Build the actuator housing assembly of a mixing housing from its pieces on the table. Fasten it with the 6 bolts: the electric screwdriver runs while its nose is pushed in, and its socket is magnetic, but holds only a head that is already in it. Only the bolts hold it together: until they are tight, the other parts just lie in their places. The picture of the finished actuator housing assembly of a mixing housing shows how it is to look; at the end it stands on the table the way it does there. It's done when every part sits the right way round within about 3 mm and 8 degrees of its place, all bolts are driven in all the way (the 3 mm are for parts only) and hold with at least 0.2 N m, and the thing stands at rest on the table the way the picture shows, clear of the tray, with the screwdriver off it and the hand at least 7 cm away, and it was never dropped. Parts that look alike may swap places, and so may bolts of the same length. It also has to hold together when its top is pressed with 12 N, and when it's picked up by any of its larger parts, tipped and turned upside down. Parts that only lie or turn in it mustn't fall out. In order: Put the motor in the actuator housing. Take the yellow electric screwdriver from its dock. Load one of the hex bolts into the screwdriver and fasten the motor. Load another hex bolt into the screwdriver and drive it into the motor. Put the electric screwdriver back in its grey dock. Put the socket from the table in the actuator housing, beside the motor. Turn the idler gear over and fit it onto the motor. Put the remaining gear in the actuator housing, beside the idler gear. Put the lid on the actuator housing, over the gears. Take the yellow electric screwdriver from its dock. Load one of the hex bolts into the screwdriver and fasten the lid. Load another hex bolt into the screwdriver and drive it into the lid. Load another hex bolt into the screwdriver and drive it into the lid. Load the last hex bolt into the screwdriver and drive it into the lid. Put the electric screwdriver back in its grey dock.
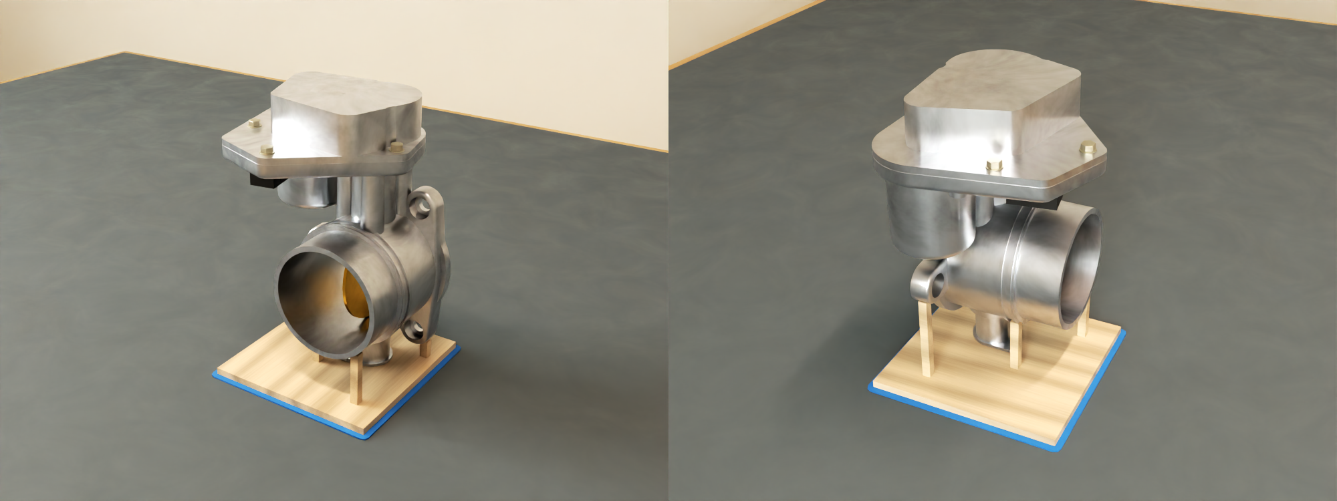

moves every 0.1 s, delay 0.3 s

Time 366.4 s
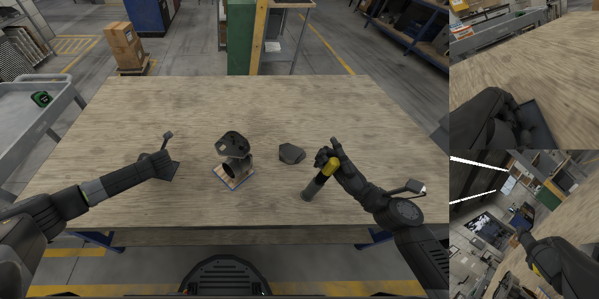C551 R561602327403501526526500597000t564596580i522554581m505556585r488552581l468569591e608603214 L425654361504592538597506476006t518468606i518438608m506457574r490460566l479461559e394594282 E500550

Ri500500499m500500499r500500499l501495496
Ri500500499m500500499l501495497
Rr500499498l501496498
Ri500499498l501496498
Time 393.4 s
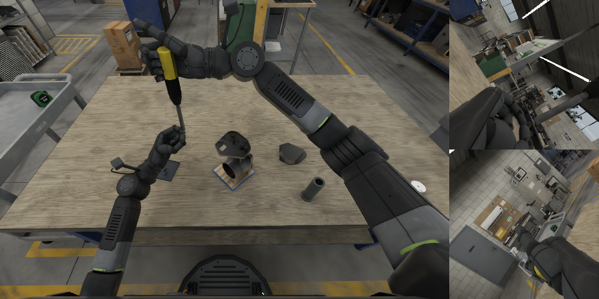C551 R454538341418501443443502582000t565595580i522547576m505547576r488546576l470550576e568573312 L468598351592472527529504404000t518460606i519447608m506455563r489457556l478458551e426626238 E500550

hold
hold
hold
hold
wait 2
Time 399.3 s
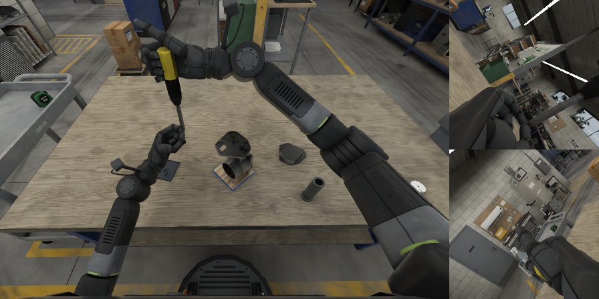C551 R454538341418501443443502582000t565595580i522547576m505547576r488546576l470550576e568573312 L468595351591474532535505406000t519460606i519447607m506455563r489457556l478458551e422626237 E500550

hold
R501498499501500499500
hold
hold
hold
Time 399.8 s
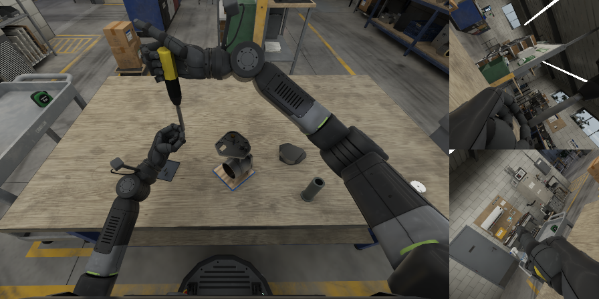C551 R454538341418501443443502582000t565595580i522547576m505547576r488546576l470550576e568574312 L468595351591474532535505406000t519460606i519447607m506455563r489457556l478458551e422625237 E500550

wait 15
Li501503498
hold
hold
Lt500495497
hold
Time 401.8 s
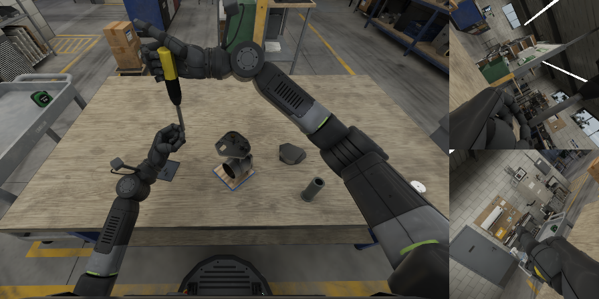C551 R454538341418501443443502582000t565595580i522547576m505547576r488546576l470550577e568573312 L468595351591474532535505406000t519460606i519446607m506455563r489457556l478458551e422625237 E500550

Lt500498499i500502499
Lt500501500i499500500
Li500499500
Lt500502500i500498500
Lt500503500i500497500
Rr500500497 Lt499507502i499493500m500501504r500501504l500501503
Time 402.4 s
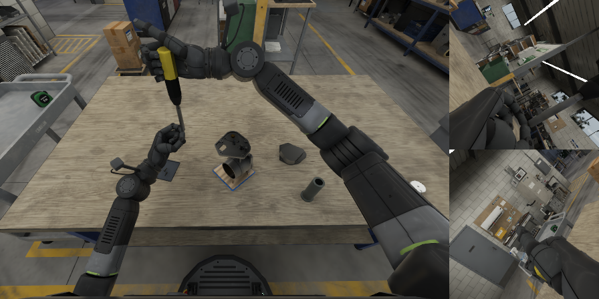C551 R454538341418501443443502582000t565595580i522547576m505547576r488546576l470550577e568573312 L468595351591474532535505406000t519461606i519446607m506455563r489457556l478458551e422625237 E500550

Lt499506501i499493500m500501506
Lm500500507r501503504l500502506
Lm500500506r500501505
Lm500500505l500500503
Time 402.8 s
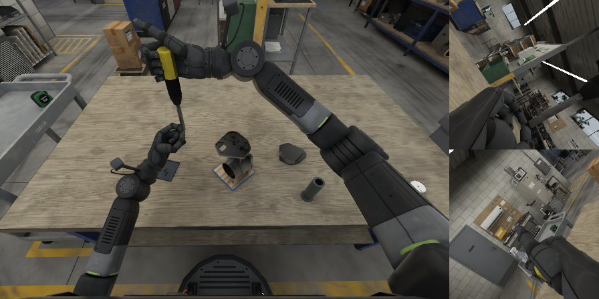C551 R454538341418502443443502582000t565595580i522547576m505547576r488546576l470550576e568573312 L468595351591474532535505406002t519466607i519441607m506456565r490458558l478459552e422625237 E500550

Lr500499503l501500502
Lm500500502r500500502
L497500497r500500502
L490502495l500500501
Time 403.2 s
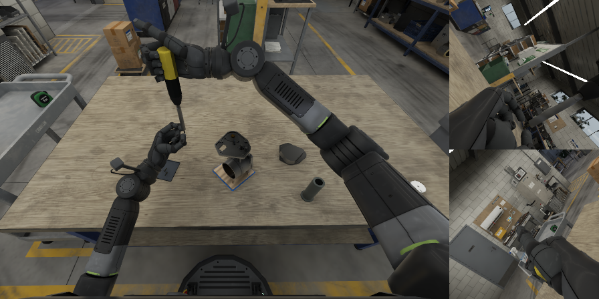C551 R454538341418502443443502582000t565595580i522547576m505547576r488546576l470550576e568573312 L468595351591474532535505406006t518468607i518437607m506456573r490459563l478460557e422625237 E500550

L485504495500502503500r500500501
L482505496499506508500
R503499499 L485506500499510514500
R508501502 L489506504499514519500
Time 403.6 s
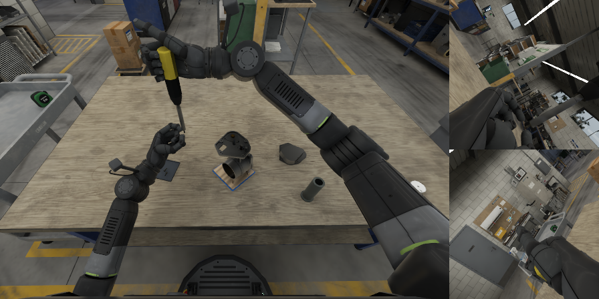C551 R454538341418502443443502582000t565595580i522547576m505547576r488546576l470550576e568573312 L465596350591474532535505406006t518468607i518437607m506457574r490459566l479461559e421625235 E500550

R515503505 L494505507499516522500
R522505508 L495505507499517523500
R528507510 L496505507499517524500
R533509512 L496505507499517524500
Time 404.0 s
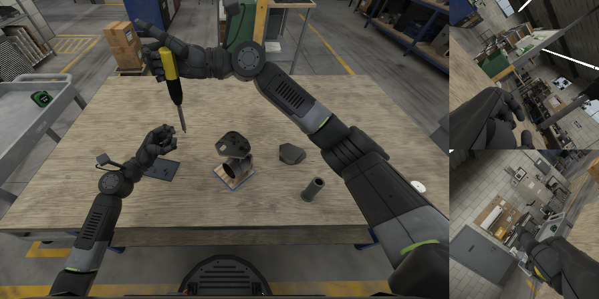C551 R455538341418502443443502582000t565595580i522547576m505547576r488546576l470550576e569574312 L461599350597489522523508403006t518468607i518437607m506457574r490460566l478461559e410621240 E500550

R535509513e518507492 L496505507499517523500
R536510514 L496506507499517523500
R537509514 L496505507499516522500
R537509515500500499500m500500496 L497503506499514520500
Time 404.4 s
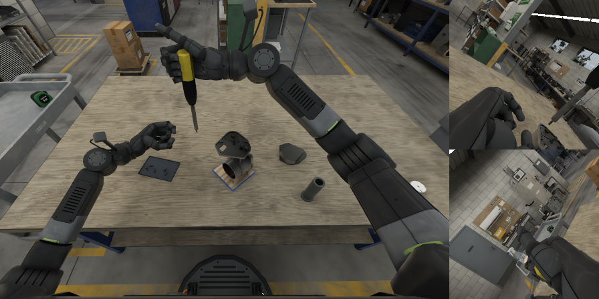C551 R467542346418502443443502582000t565595580i522547576m505547576r488546576l470550576e575578309 L459603352597524496494510401006t518468607i518437607m506457574r490460566l478461559e393609257 E500550

R533511513 L498502504499511516500
R526515510 L500501502500508512500
R516518505501499499500 L500501501500505507500
R508518502
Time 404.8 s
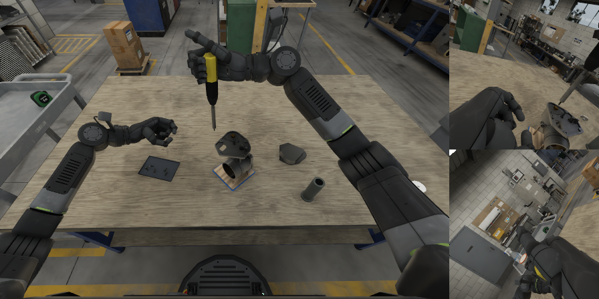C551 R478546351418502443443502582000t565595580i522547576m505547576r488546576l470550576e580580306 L457606354586546479474504404006t518468607i518437607m506457574r490460566l478461559e390602267 E500550

R503516500 L500499499500501501500
R501513499
R501508498
hold
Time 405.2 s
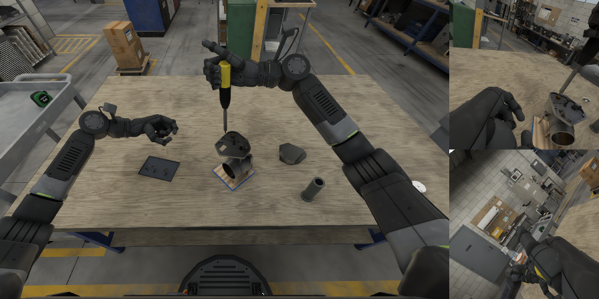C551 R486554354418502442442503582000t565595580i522547576m505547576r488546576l470550576e581584303 L456607354578555472466500406006t518468607i518437607m506457574r490460566l478461559e390598272 E500550

hold
hold
L501499499
hold
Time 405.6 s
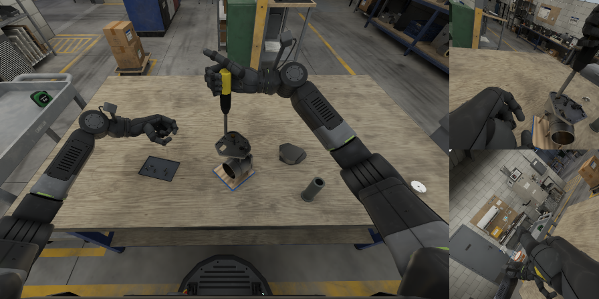C551 R486557354418502442442503582000t565595580i522547576m505547576r488546576l470550576e581585302 L456607354578555471465500406006t518468607i518437607m506457574r490460566l478461559e390598272 E500550

hold
hold
hold
hold
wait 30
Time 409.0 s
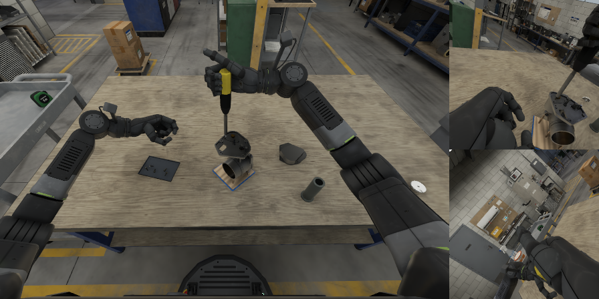C551 R486557354418502442442503582000t565595580i522547576m505547576r488546576l470550576e581585302 L456607355578555471465501406006t518468607i518437607m506457574r490460566l478461559e390598272 E500550

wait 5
R500500499
R499502499
R498503498
hold
hold
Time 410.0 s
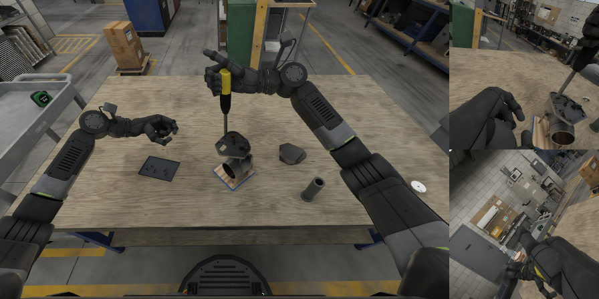C551 R486557354418502442442503582000t565595580i522547576m505547576r488546576l470550576e581585302 L456607355578555471465501406006t518468607i518437607m506457574r490460566l478461559e390598272 E500550

hold
hold
hold
hold
hold
R501499499
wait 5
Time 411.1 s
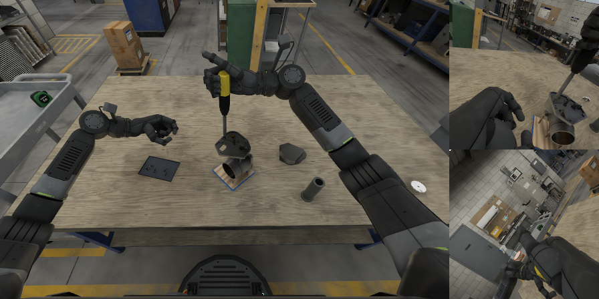C551 R485558354418502442442503582000t565595580i522547576m505547576r488546576l470550576e581586302 L456607355578555471465501406006t518468607i518437607m506457574r490460566l478461559e390598272 E500550

hold
hold
hold
hold
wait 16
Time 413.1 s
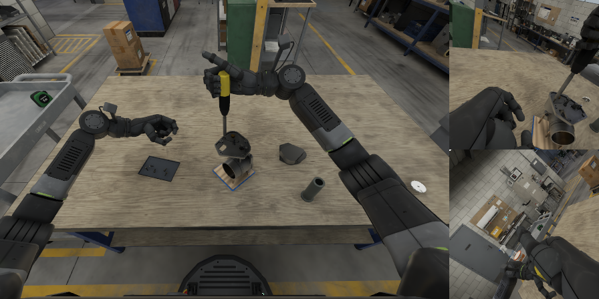C551 R485558354418502442442503582000t565595580i522547576m505547576r488546576l470550576e581586302 L456607355578555471465501406006t518468607i518437607m506457574r490460566l478461559e390598272 E500550

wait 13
R502498498
R502499498
R502500499
R501502499e502499500
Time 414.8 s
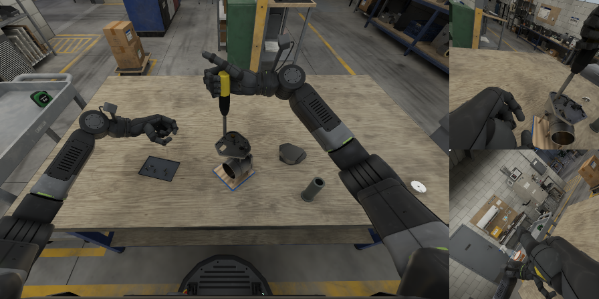C551 R485558354418502442442503582000t565595580i522547576m505547576r488546576l470550576e581586302 L456607355578555471465501406006t518468607i518437607m506457574r490460566l478461559e390598272 E500550

R501503499
R501504499
R501504499
R501503499
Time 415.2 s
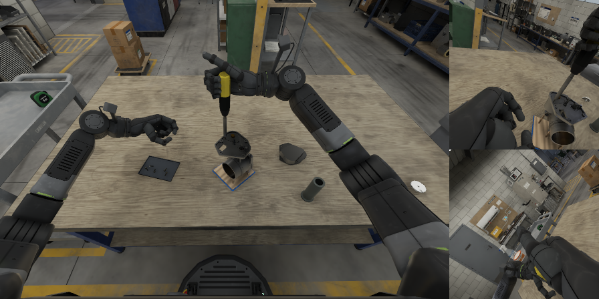C551 R485559354418502442442503582000t565595580i522547576m505547576r488546576l470550576e582586302 L456607354578555471465500406006t518468607i518437607m506457574r490460566l478461559e390598272 E500550

hold
hold
hold
R501500499
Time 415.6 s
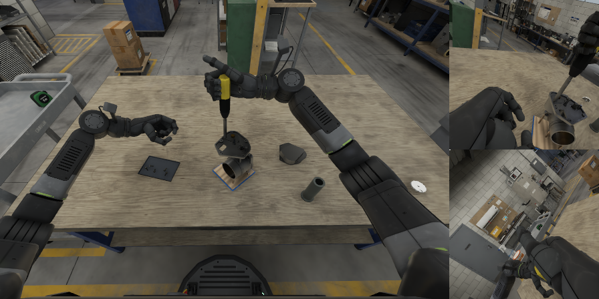C551 R485561354418502442442503582000t565595580i522547576m505547576r488546576l470550576e581587302 L456607354578555471465501406006t518468607i518437607m506457574r490460566l478461559e390598272 E500550

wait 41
R501500499
R501502499
R501504499
R501505499
hold
R502504499
R502505499
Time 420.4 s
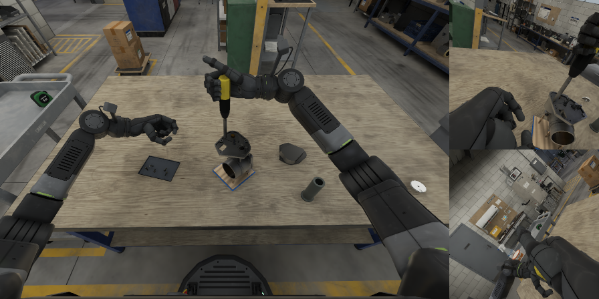C551 R485562354418503442442503582000t565595580i522547575m505547576r488546576l470550576e581587302 L456607355578555471465501406006t518468607i518437607m506457574r490460566l478461559e390598272 E500550

hold
R501504500
hold
hold
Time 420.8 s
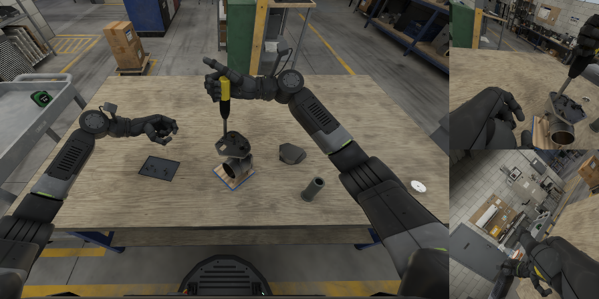C551 R485562354418504442442502582000t565595580i522547575m505547576r488546576l470550577e581587302 L456607355578555471465501406006t518468607i518437607m506457574r490460566l478461559e390598273 E500550

hold
hold
R502504499
hold
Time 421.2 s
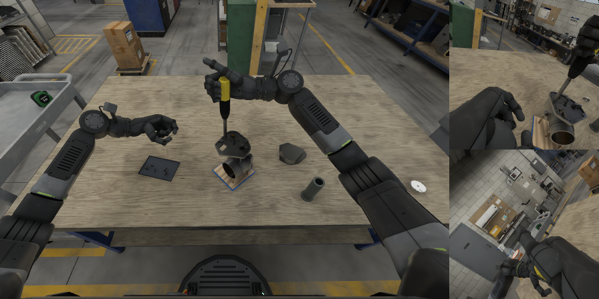C551 R485563354418504442442502582000t565595580i522547575m505547576r488546576l470550577e581587302 L456607355578555471465501406006t518468607i518437607m506457574r490460566l478461559e390598273 E500550

hold
R501503500
hold
R501504500
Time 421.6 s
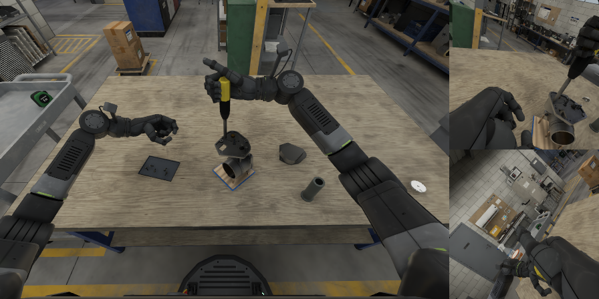C551 R485563354418504442442502582000t565595580i522547575m505547576r488546576l470550577e581587302 L456607355578555471465501406006t518468607i518437607m506457574r490460566l478461559e390598273 E500550

hold
hold
hold
hold
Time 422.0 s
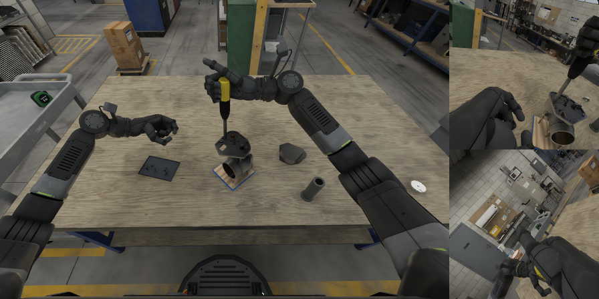C551 R485563354418504442442502582000t565595580i522547575m505547576r488546576l470550577e581587302 L456607355578555471465501406006t518468607i518437607m506457574r490460566l478461559e390598272 E500550

hold
R502504500
hold
hold
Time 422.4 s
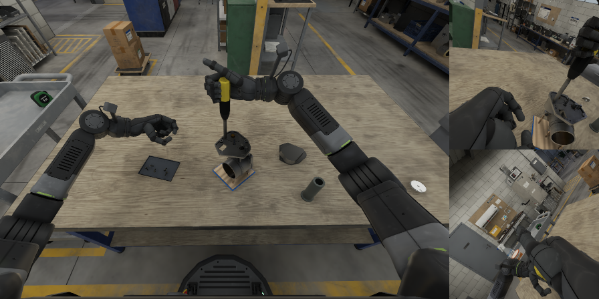C551 R485563354418504442442502582000t565595580i522547575m505547576r488546576l470550577e581588302 L456607355578555472465501406006t518468607i518437607m506457574r490460566l478461559e390598272 E500550

hold
R501504499
hold
Rm500500496r500500497
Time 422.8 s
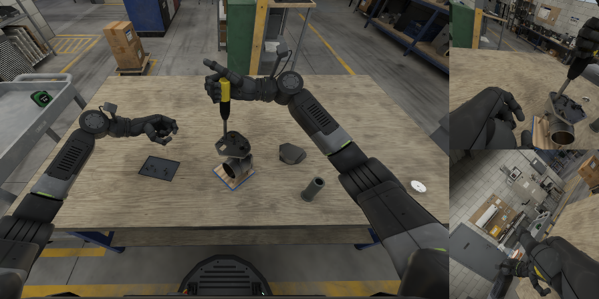C551 R485563354418504442442502582000t565595580i522547575m505547576r488546576l470550577e581588301 L456607355578555472465501406006t518468607i518437607m506457574r490460566l478461559e390598273 E500550

R501503500l500499498
hold
hold
hold
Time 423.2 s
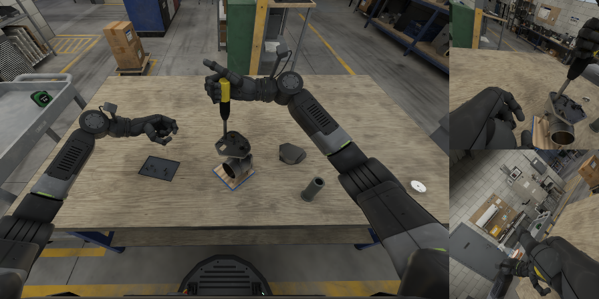C551 R485564354419504442442502582000t566595580i522547575m505546576r488546576l471550577e581588301 L456607355578555472465501406006t518468607i518437607m506457574r490460566l478461559e390598273 E500550

Re458536488
hold
hold
hold
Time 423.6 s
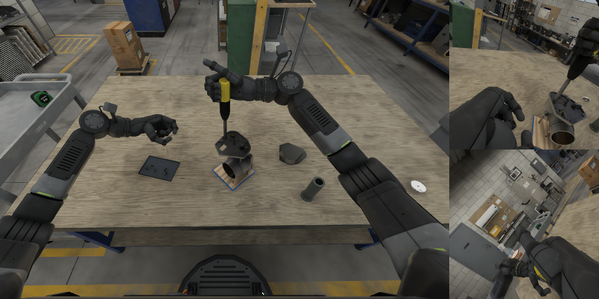C551 R485563354418504442442502582000t566595580i522547575m505546576r488546576l471549576e581588301 L456607355578555472465501406006t518468607i518437607m506457574r490460566l478461559e390598273 E500550

Ri500500496r500500496
Rm500500495
hold
hold
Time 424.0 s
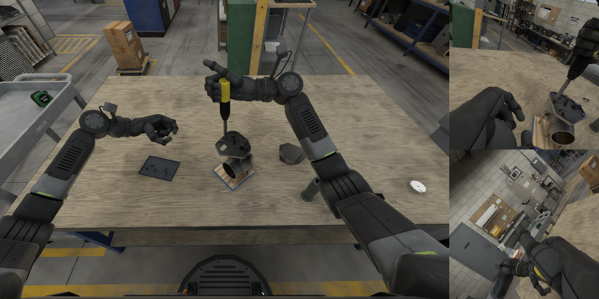C551 R485564354419504442442502582000t566595580i522547575m505546576r488545576l471549576e571596299 L456607355578555471465501406006t518468607i518437607m506457574r490460566l478461559e390598273 E500550

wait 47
R502501500 L497503500502502502500i499501500
R502497500 L491510501504506504500
R501493499 L483519501508512507500i500501500
R501490499 L477527501510517510500
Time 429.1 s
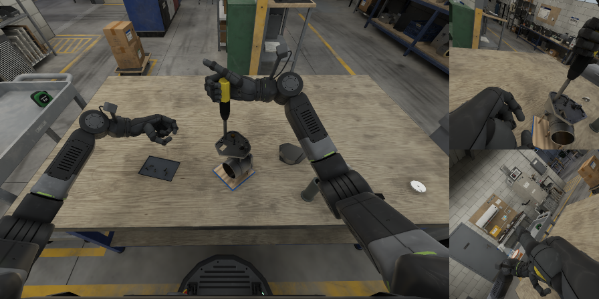C551 R485563354418504442442502582000t566595580i522547575m505546576r488545576l471549576e571596299 L455607355578556471465501406006t518468607i518437607m506457574r490460566l478461559e390598273 E500550

R501484499 L472533501513521512500
R502475498l500499499 L469537500514523514500
R502471496 L467538499515524514500
R504469495 L466538499516525515500
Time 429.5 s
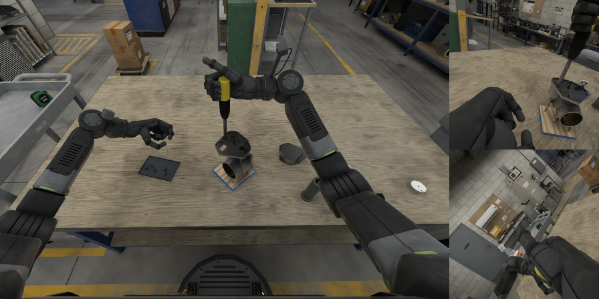C551 R485562354418503442442503582000t565595580i522547575m505546576r488545576l471549576e571596299 L448616355567566466450506414006t518468607i518438608m506457574r490460566l478461559e391597275 E500550

R508468491 L466538499515525514500
R515469485 L467539499515524514500
R518474480 L474540498512518511500
R518478479501500500500 L484540497508512507500
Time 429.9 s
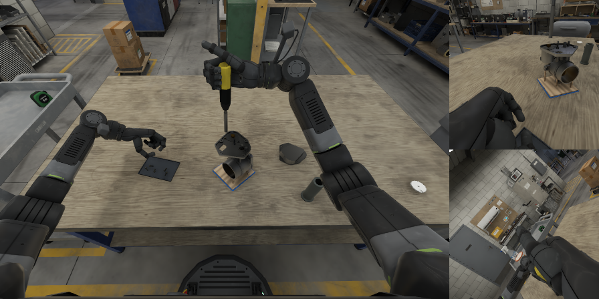C551 R486549353418503442443503582000t566595580i522547575m505546576r488545576l471548576e572591302 L432634355538585464421509439006t518468607i518438608m506457574r490460566l478461559e395593283 E500550

R515483482l500499498 L493535497504506504500
R512487487 L497526499
R507492492 L499515500
L500506500
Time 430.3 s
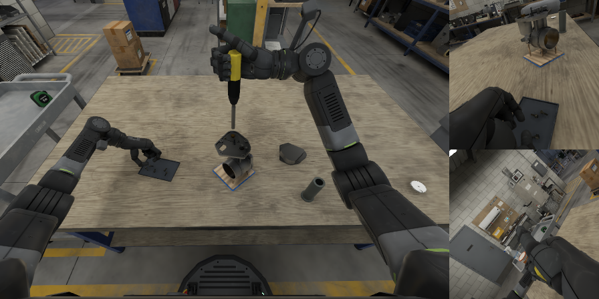C551 R492541346418503443443502582000t566595580i522547575m505546576r488545576l471548576e578590301 L424649355523592468411507456006t518468607i518438608m506457574r490460566l478461559e399592288 E500550

hold
R501498499
hold
hold
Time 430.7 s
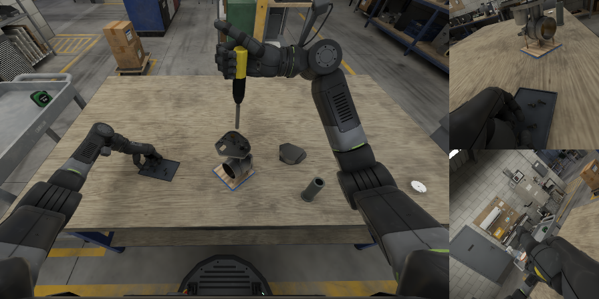C551 R494539344418502443443502582000t566595580i522547575m505545576r488545576l471548575e580589300 L423654355522592469410506456006t518468607i518438608m506457574r490460566l478461559e401593289 E500550

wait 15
L502499498
L504501495
L505503493
L505506494
L503506496
L502504498
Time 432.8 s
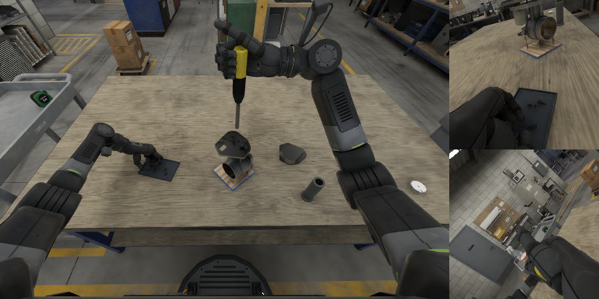C551 R494539344418502443443502582000t566595580i522547575m505545576r488545576l471548575e579589301 L424654354522592469410506456006t518468607i518438608m506457574r490460566l478461559e400594287 E500550

hold
hold
hold
hold
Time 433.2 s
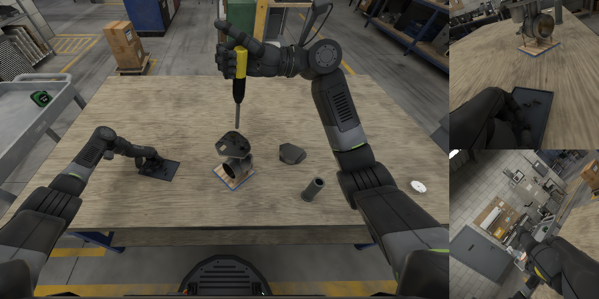C551 R494539344418502443443502582000t566595580i522547575m505545576r488545576l471548575e579589301 L425656353522592469410506456006t518468607i518438608m506457574r490460566l478461559e400595287 E500550

hold
L500501499
L500503499
L501504499
Lt499500500
hold
Lt498498500i500502500
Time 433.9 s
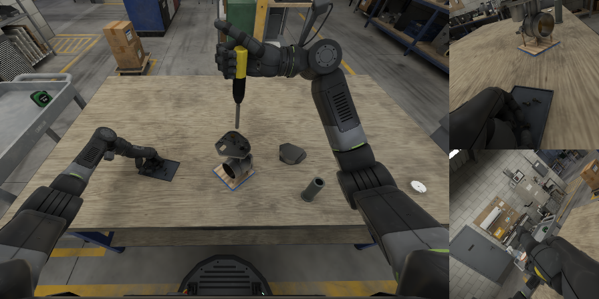C551 R494539344418502443443502582000t566595580i522547575m505545576r488545576l471548575e579589301 L425657353522592469410506456006t519468606i518438608m506457574r490460566l478461559e401595287 E500550

Lt499499500i500501500
L501500499t499497500i500503499m500500499r500500499l500500499
Lt500495499i501505498m500500497r500500497l501500497
Lm500500497
Lt500496499m500500497r500500497l501499497
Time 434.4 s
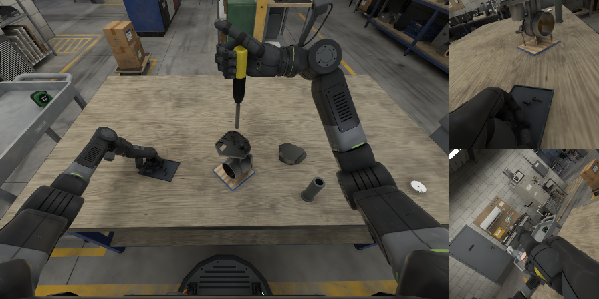C551 R494539344418502443443502582000t566595580i522547575m505545576r488545576l471548575e579589301 L425658353522593469410506456004t519467605i518439608m506457574r490460566l478461559e401595288 E500550

Li500502499m500500497r500500497l501500498
L501500499t499498500i500502500m500500497l500500498
Li500502500m500500497r500500497l500500498
L501500499t499498500i500502500m500500497l500500498
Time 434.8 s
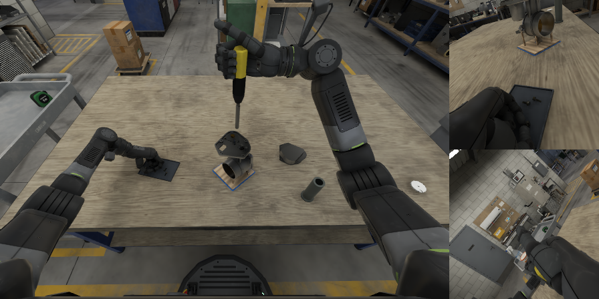C551 R494539344418502443443502582000t566595580i522547575m505545576r488545576l471548575e579589301 L425658353522592469410506456000t519461604i519444606m506457569r490460562l479460555e401595287 E500550

Li500502500m500500497r500499497l500499498
Lt500497500i501503500m500500497l500499498
L501501499m500499498r500499498
Lr500499499l500499499
